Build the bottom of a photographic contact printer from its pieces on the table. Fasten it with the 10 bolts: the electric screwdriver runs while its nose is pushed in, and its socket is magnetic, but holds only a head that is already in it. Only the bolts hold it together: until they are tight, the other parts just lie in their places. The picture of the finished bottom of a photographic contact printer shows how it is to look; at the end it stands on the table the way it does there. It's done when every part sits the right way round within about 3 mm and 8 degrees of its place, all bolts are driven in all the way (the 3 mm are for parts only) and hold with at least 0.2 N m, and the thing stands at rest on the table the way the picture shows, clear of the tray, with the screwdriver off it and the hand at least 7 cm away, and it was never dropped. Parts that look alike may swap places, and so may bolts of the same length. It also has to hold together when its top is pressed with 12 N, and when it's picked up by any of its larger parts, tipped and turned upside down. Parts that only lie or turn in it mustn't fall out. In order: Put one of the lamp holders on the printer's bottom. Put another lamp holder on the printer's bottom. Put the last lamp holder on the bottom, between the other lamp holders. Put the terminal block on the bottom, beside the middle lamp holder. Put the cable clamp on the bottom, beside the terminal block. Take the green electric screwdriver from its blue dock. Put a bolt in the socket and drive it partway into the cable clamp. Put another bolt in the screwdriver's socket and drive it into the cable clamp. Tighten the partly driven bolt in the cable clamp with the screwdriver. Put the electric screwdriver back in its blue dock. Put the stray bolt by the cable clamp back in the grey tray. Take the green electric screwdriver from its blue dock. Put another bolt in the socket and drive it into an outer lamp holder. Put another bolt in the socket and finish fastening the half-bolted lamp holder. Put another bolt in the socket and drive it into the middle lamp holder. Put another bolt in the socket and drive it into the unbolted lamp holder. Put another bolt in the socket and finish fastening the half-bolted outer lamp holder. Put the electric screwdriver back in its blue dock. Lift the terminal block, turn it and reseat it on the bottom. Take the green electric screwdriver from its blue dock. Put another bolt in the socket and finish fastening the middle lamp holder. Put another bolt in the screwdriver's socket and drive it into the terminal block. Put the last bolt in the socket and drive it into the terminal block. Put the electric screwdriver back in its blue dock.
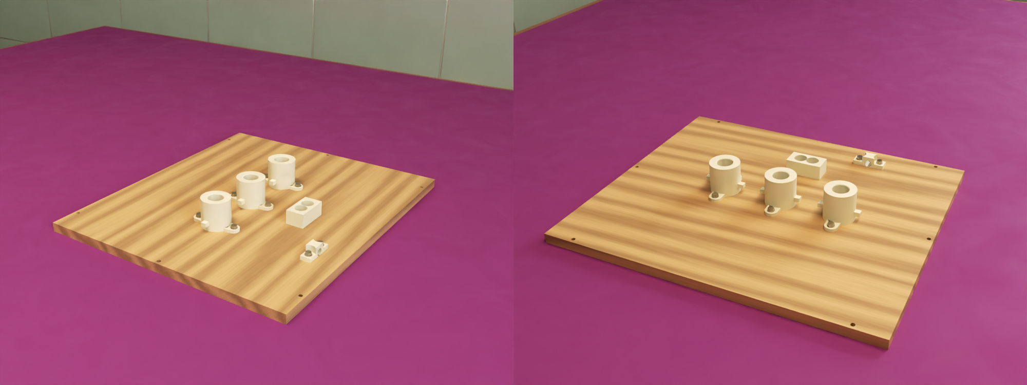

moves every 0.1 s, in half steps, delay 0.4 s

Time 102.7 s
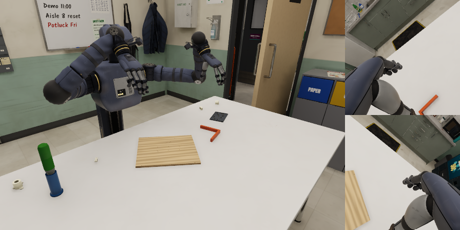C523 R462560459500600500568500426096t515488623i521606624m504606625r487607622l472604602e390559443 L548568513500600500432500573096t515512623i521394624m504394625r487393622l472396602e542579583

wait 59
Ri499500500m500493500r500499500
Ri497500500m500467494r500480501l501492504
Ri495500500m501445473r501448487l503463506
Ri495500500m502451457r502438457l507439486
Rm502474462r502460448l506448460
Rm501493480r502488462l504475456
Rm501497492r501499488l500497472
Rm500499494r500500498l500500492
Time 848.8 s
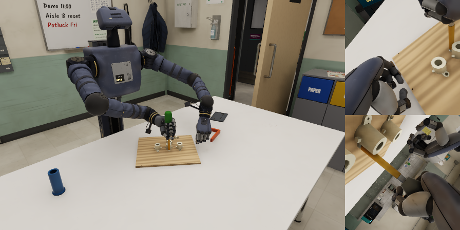C523 R496623467514509401598514515000t536563603i520535572m505533572r492528569l479528568e420577456 L531645490484599501509500600003t518466606i518440608m506456575r490459566l479461559e536588592

hold
hold
Ri501511483
hold
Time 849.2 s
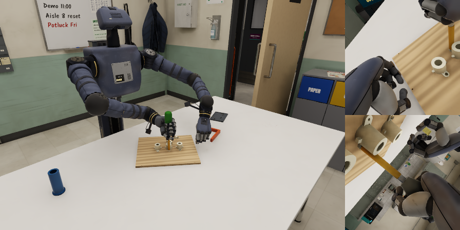C523 R496623467514509401598514515000t536563603i520535572m505533572r491528569l479528568e420577456 L531645490484599501509500600003t518466606i518440608m506456575r490459566l479461559e536588592

hold
Ri502511483
R500506500
Rm501510484
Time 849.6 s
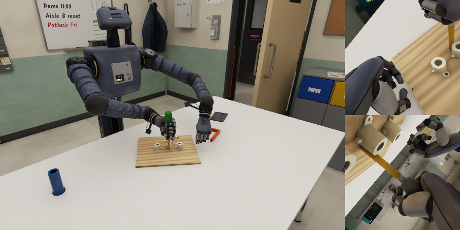C523 R496623467514509401598514515000t536563603i519535572m505533572r491528569l479528568e420577456 L531645490484599501509500600003t518466606i518440608m506456575r490459566l479461559e536588592

hold
hold
Rm500510484
hold
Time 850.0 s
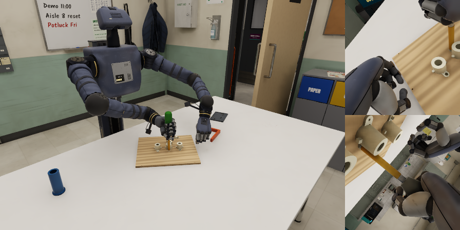C523 R496623467514509401598514515000t536563603i519535572m505533572r491528569l479528568e420577456 L531645490484599501509500600003t518466606i518440608m506456575r490459566l479461559e536588592

hold
hold
Rr499514481
hold
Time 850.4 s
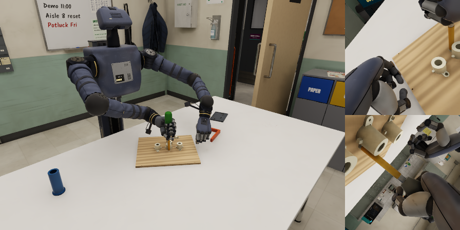C523 R496623467514509401598514515000t536563603i519535572m506533572r491528569l479528568e420577456 L531645490484599501509500600003t518466606i518440608m506456575r490459566l479461559e536588592

hold
Rl499513478
Ri502511483
hold
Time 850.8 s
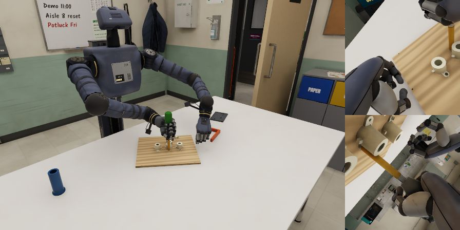C523 R496623467514509401598514515000t536563603i519535572m506533572r491528569l479528568e420577456 L531645490484599501509500600003t518466606i518440608m506456575r490459566l479461559e536588592

hold
hold
Rm500510484
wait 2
Ri503511483
R498502501
R500500500497498499500
R503498501499490498500
R505498502500486500500
R504498503500490500500
R501496502i502511483
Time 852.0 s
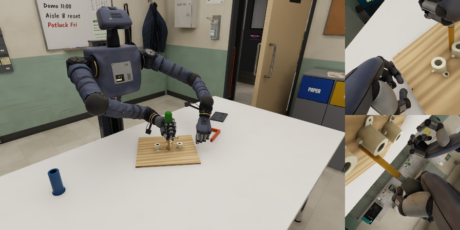C523 R496623467514509401598514515000t536562603i520535573m506533572r491528569l479528568e420577456 L531645490484599501509500600003t518466606i518440608m506456575r490459566l479461559e536588592

R499494503r498514481
Rm499510484
R498492501
R498490501
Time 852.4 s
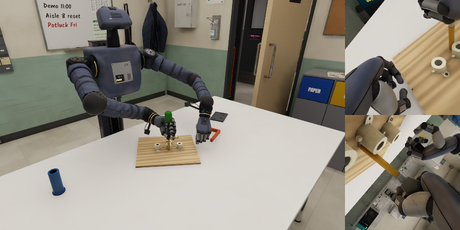C523 R497623467521509403597514522000t536562603i520535572m506533572r492528569l479528568e419576455 L531645490484599501509500600003t518466606i518440608m506456575r490459566l479461559e536588592

R498490501
R500492500
hold
R500494500m500510484
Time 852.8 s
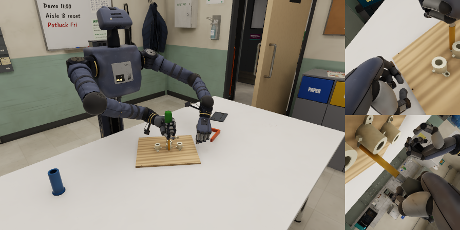C523 R497622467521508403596514522000t536562603i520535572m505533572r491528569l479528568e419576455 L531645490484599501509500600003t518466606i518440608m506456575r490459566l479461559e536588592

R500496500500502500500
hold
hold
hold
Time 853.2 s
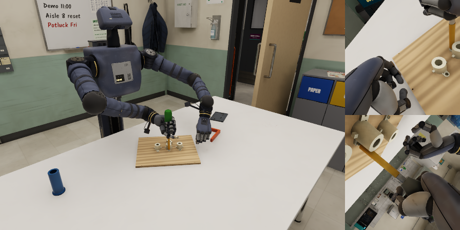C523 R497621467521508403597514522000t536562603i520535572m505533572r491528569l479528568e418575454 L531645490484599501509500600003t518466606i518440608m506456575r490459566l479461559e536588592

hold
Ri501511482
hold
Rr498514482
hold
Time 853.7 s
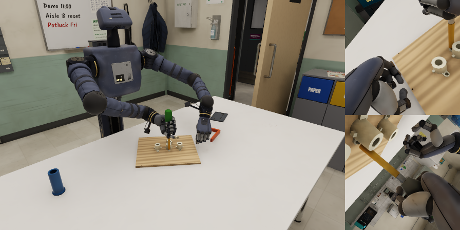C523 R497621467520508402597514521000t536563603i519534572m505533572r491528569l479528568e419575455 L531645490484599501509500600003t518466606i518440608m506456575r490459566l479461559e536588592

R498498501
hold
Ri502511483
hold
hold
Rl498513478
hold
hold
Rr499514482
Rl499513478
hold
hold
Ri502511483
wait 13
Rm500510484
Rr498514481
hold
hold
hold
hold
hold
hold
hold
Ri503511483
hold
hold
Ri502511483r498514482
hold
hold
hold
hold
hold
hold
hold
R498494501 L503500505
R497486499 L507500514500496500500
R496474497e496478493 L517498532498492501500
R496460497503500501500 L526496550498488501500
R499450498506500499500 L537498567498484501500
R504444498513500495500l499513478 L547498582497480499500
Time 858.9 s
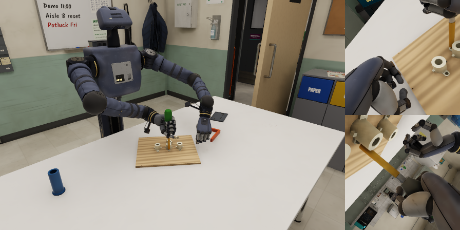C523 R497620467520508402597514521000t536562603i520534572m506533572r491528569l479528568e419575455 L532645491484599501509500600003t518466606i518440608m506456575r490459566l479461559e536588592

R511448499523500488500r499514482 L551498590497478499500
R519458502534500482500e486482489 L550500591499478498500
R528470506544502480500 L550500591500478500500
R537482510551502476500 L552498592498478501500
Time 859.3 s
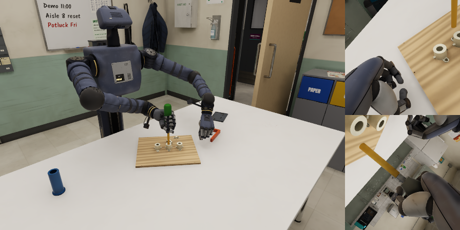C523 R496612466520510403597513522000t536562603i520534572m506533572r491528569l479528568e417570453 L538645502483599498499501600003t518466606i518440608m506456575r490459566l479461559e537586603

R542494516556502473500i501511483 L553496594498478501500
R547502521558500472500 L553496594499478498500
R550508526558500472500e500534509 L553496594499478498500
R552514534558500472500i502511483 L554496591498478501500
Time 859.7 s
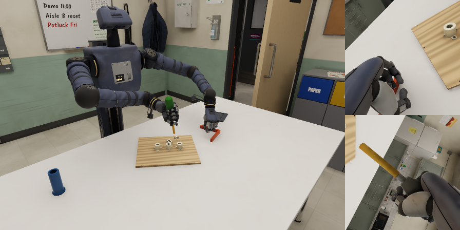C523 R501605467522532408597494522000t536562603i520534572m506533572r492528569l479528568e414567450 L549645522485599495482503598003t518466606i518440608m506456575r490459566l479461559e536581621

R555518541558500472500 L556496590498478501500
R556520547558500472500e516552526 L554498591497478499500
R554520548553502472500 L554496591497478499500
R550516548546500476500 L552498592499476498500
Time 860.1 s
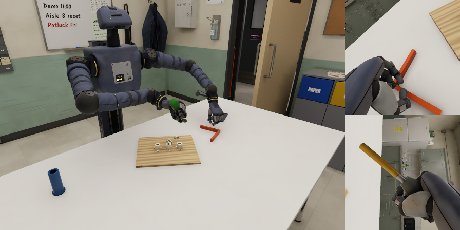C523 R512607473531561427594467512000t536562603i519535572m506533572r492528569l479528568e413574451 L561644541486599491466504594003t518466606i518440608m506456575r490459566l479461559e533573637

R541512540536500482500 L552498592499476498500
R531508529525500487500r498514481e514522522 L551498593500478500500
R519506519516500492500 L548496588498480501500
L542498577497482499500
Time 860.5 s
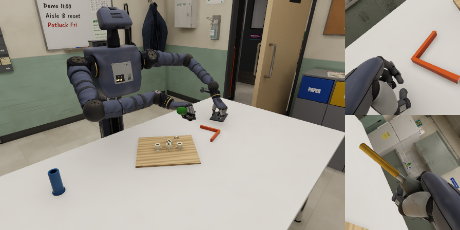C523 R525612483544578456585448493000t536562603i519535572m506533572r492528569l479528568e416585457 L573643561488598487451506587003t518466606i518440608m506456575r490459566l479461559e528564647

L532500562499484498500
L522500543500490500500
L513500525500494500500
Rm500509483
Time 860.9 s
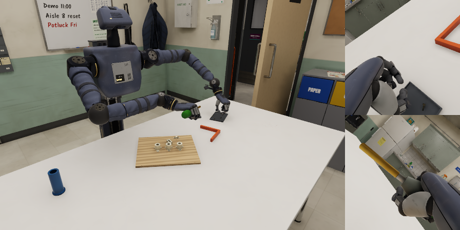C523 R531615489551580469580443484000t536562603i519534572m506533572r491528569l479528568e419591462 L583643579491598484438507578003t518466606i518440608m506456575r490459566l479461559e525556652

hold
Rr498514482
hold
hold
